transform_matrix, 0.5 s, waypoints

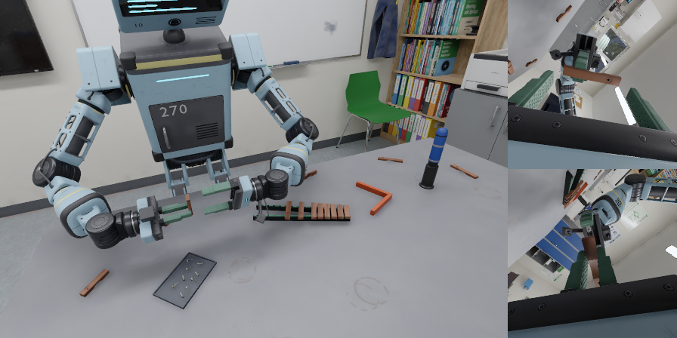R 469 -79 137, -1 100 0, -87 -1 50, 15. L 480 -20 156, 2 -100 1, 50 2 86, 110. Base. Camera 1097 -61 585, -84 25 -49, 32 95 -7
right matrix: -0.500 -0.866 -0.007 0.469 -0.001 -0.007 1.000 -0.079 -0.866 0.500 0.003 0.137; gripper: 0.015
left matrix: 0.864 0.503 0.020 0.480 0.012 0.018 -1.000 -0.020 -0.503 0.864 0.009 0.156; gripper: 0.110
base: 0.000 0.000 0.000

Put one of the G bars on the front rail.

right matrix: -0.500 -0.866 -0.007 0.469 -0.001 -0.008 1.000 -0.079 -0.866 0.500 0.003 0.137; gripper: 0.008
left matrix: 0.868 0.496 0.019 0.480 0.013 0.016 -1.000 -0.062 -0.496 0.868 0.007 0.158
